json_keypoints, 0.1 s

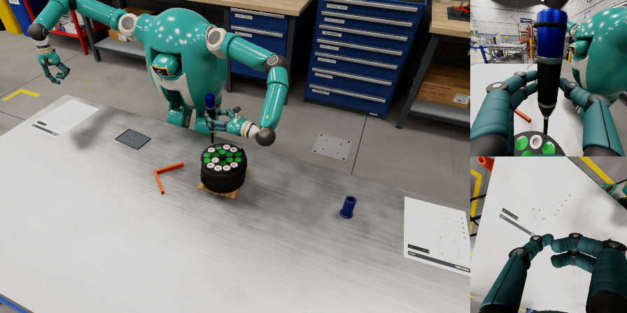R 370 -468 227, 0 0 -100, -57 82 0, 0, tips 0 0 145, 12 11 108, -12 11 109. L 394 368 279, -17 -99 0, -99 17 0, 28, tips 0 22 145, 12 -23 146, -12 -23 146. Base. Camera 1305 875 1007, -68 -31 -67, -41 91 -1
{"right": {"points": [369.6, -468.0, 347.2, 375.3, -476.0, 227.2, 364.0, -459.5, 227.3], "thumb": [0.0, -0.3, 145.3], "index": [11.5, 11.0, 108.2], "middle": [-11.5, 10.7, 108.6]}, "left": {"points": [414.1, 486.0, 279.6, 369.9, 371.9, 279.1, 417.3, 363.6, 279.3], "thumb": [0.0, 22.5, 145.0], "index": [11.5, -22.7, 145.9], "middle": [-11.5, -22.8, 146.2]}, "base": [0.0, 0.0, 0.000]}

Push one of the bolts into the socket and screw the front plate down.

{"right": {"points": [369.4, -468.2, 347.2, 375.1, -476.1, 227.2, 363.8, -459.7, 227.3], "thumb": [0.0, -0.2, 145.2], "index": [11.5, 11.6, 108.6], "middle": [-11.5, 10.5, 108.9]}, "left": {"points": [414.1, 485.9, 278.9, 377.1, 370.5, 278.6, 410.0, 364.8, 278.7], "thumb": [0.0, -1.0, 135.6], "index": [11.5, -2.8, 138.2], "middle": [-11.5, -4.3, 139.5]}, "base": [0.0, 0.2, 0.000]}
